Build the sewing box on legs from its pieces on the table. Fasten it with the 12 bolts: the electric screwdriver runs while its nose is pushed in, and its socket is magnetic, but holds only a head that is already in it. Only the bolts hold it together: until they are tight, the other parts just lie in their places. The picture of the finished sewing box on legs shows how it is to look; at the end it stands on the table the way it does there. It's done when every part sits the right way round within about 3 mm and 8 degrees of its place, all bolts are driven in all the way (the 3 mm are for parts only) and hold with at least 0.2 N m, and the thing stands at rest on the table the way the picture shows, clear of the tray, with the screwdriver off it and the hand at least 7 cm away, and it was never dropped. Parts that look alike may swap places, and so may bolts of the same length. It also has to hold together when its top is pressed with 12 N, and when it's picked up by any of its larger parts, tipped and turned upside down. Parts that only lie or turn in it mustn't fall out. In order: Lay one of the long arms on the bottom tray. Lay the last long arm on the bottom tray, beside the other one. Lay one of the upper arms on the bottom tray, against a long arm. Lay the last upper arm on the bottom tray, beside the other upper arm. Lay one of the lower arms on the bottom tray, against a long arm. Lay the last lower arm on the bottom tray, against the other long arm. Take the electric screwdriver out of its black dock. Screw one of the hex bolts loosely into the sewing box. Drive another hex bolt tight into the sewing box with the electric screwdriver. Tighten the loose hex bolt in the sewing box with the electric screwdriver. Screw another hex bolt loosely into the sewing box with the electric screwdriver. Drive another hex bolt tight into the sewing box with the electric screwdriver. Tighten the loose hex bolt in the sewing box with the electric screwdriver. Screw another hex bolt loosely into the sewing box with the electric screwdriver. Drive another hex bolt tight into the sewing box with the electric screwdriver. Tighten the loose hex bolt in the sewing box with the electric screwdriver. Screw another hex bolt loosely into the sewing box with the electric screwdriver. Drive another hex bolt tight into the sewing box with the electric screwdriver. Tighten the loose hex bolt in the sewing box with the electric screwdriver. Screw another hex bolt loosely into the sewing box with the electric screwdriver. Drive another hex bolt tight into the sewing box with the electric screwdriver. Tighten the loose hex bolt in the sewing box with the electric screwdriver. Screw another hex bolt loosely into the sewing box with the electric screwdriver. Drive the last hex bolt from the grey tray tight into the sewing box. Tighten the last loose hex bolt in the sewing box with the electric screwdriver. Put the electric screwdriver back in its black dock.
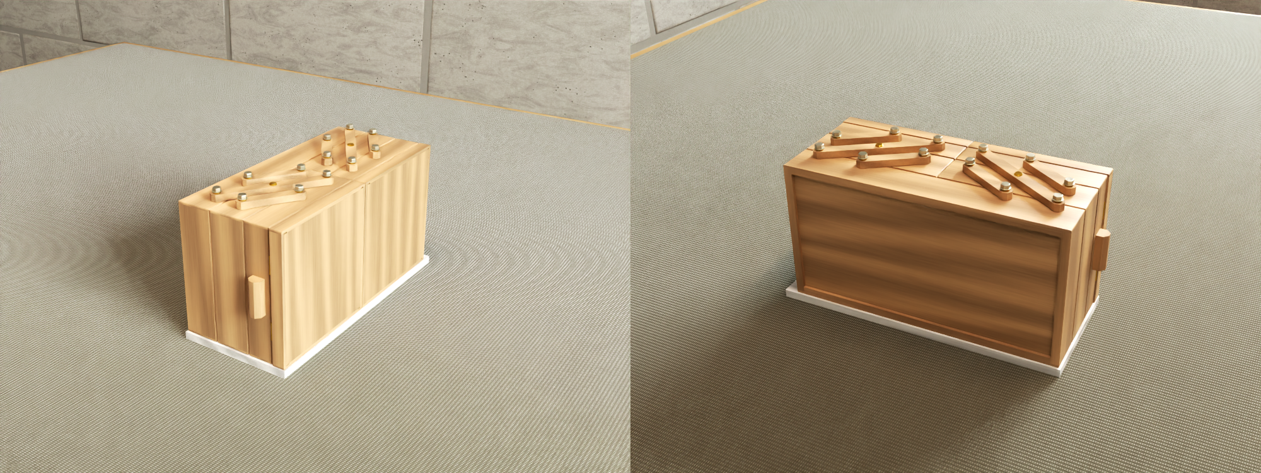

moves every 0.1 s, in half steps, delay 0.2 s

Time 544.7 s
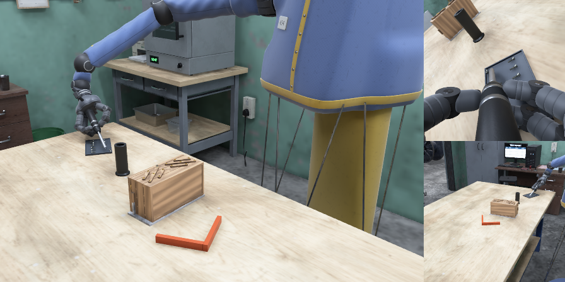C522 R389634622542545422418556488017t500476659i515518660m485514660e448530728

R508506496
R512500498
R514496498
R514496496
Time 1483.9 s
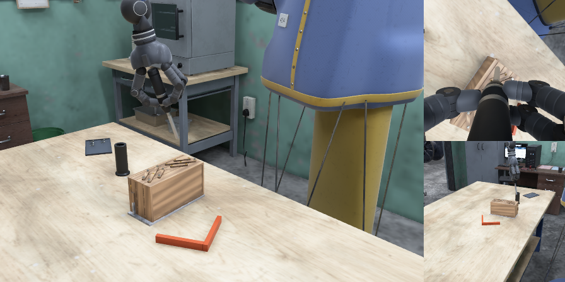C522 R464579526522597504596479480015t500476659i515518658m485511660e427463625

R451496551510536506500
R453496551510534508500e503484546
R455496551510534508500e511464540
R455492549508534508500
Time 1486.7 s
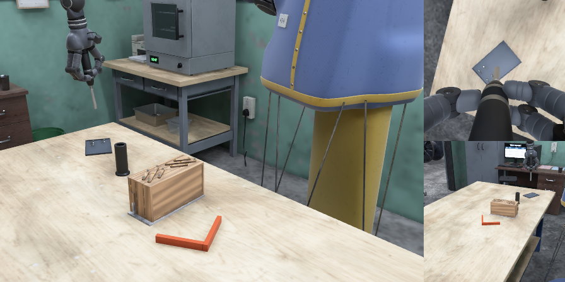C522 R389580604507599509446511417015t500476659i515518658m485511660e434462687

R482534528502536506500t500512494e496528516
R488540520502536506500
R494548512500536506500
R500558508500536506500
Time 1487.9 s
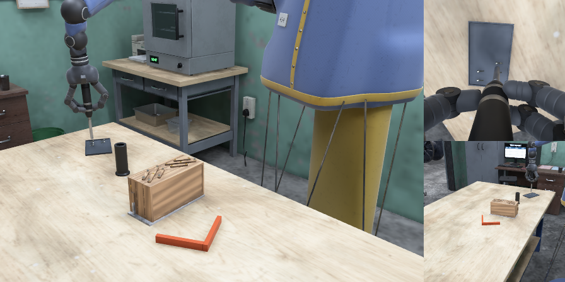C522 R385613612503600507404505474015t500476659i515518658m485511660e430484694

hold
hold
hold
hold
hold
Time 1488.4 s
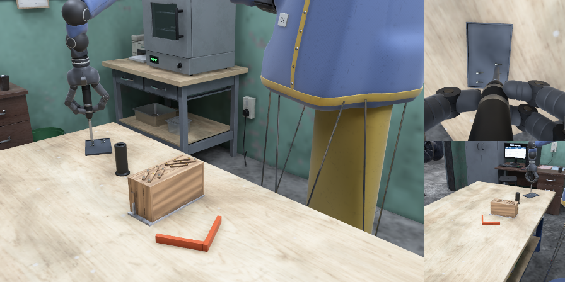C522 R385613612503600506404504474015t500476659i515518658m485511660e430484694

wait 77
Rm500495497
hold
hold
hold
hold
hold
hold
hold
hold
hold
hold
hold
R504498498
R508510494
R510518492
R506516496
R504510498
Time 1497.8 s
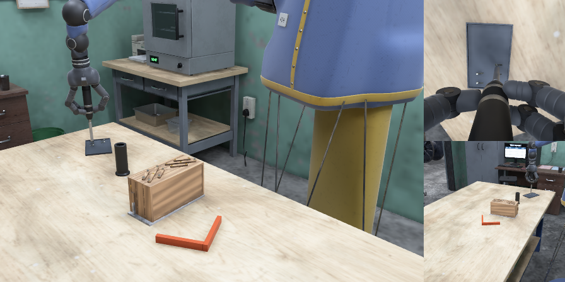C522 R386616611503600506404504474015t500476659i515518658m485511660e429486694

R504504500
R504500498500498500500
R506498498500494500500
R506498496500486500500
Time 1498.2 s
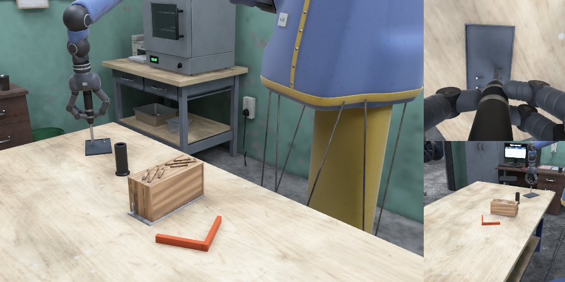C522 R386618611503600506404504474015t500476659i515518658m485511659e429487693

R508498496500476500500m500496498
R512498494500470500500e498494490
R514498492500466500500
R512498492500464500500
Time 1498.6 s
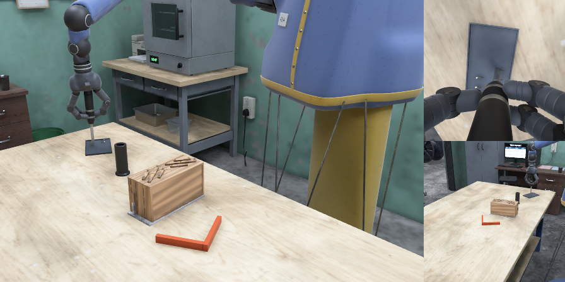C522 R387618610502600507408504461015t500476659i515518658m485511659e429486693

R512498492500464498500
R512498492500464498500
R512498494500464500500e498494494
R512498494500464500500
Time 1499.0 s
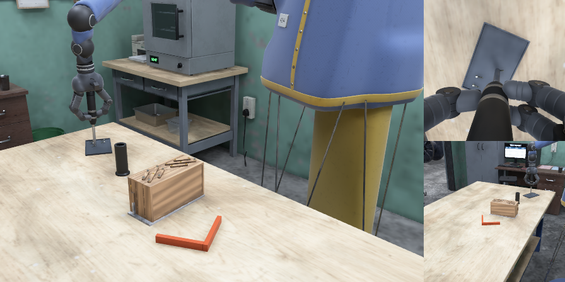C522 R389618609500600507424505435015t500476659i515518658m485511659e429485691

R514498492500466500500
R514498492498466500500
R512498492498464500500e500496496
R512498492500464500500
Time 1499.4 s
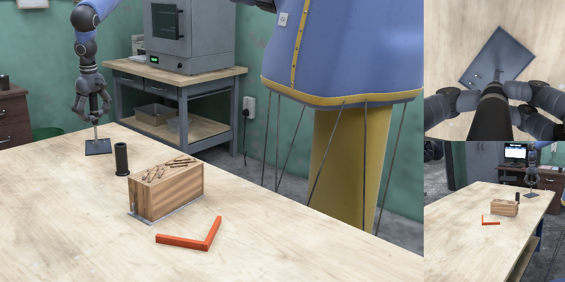C522 R391618608498600507441505419015t500476659i515518658m485511659e429483691

R514498490500464500500e498518504
R514498492500464498500e500530512
R512498494500466498500
R512498494500466500500
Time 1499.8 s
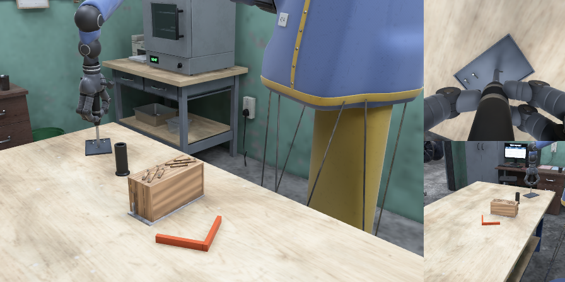C522 R394618606497600506466505406015t500476659i515518658m485511659e429484692

R512496492500464500500
R514498492500464500500
R512498492498464500500
R512498494498464500500e502496502
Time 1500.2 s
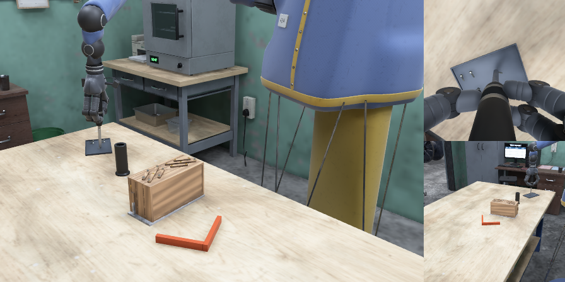C522 R396618605495600505492505400015t500476659i515518658m485511659e429484692

R512498494500466500500
R514498492500466500500
R514498492500464498500i500485491m500497499e500522512
R512496494500464498500e500530516
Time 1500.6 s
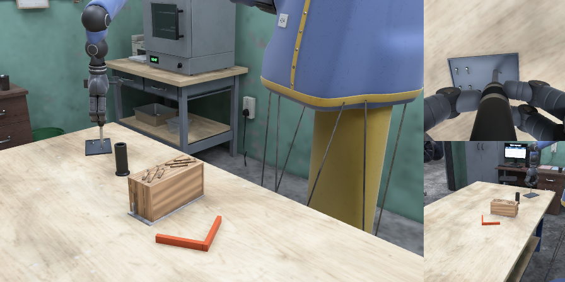C522 R398618603494600503522505403015t500477658i515518659m485511659e430482692

R512498494500464500500
R514498492500464500500
R514498492500466500500
R512498492498468500500
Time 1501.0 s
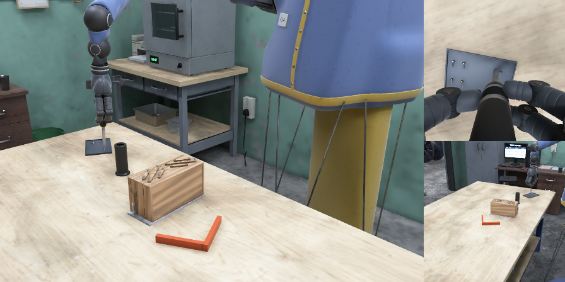C522 R400618602493600502545505411015t500477658i515518658m485511659e430485694

R510498494498472500500
R512498494500478500500
R516498490500486500500
R516498488500494498500e498498490
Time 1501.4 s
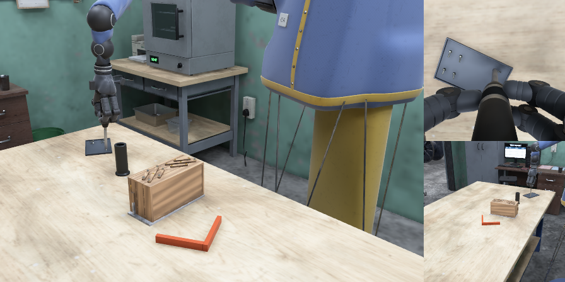C522 R402618601493600500564505424015t500477658i515518658m485511659e430485695

R510498492500498498500
hold
hold
Rt500511495
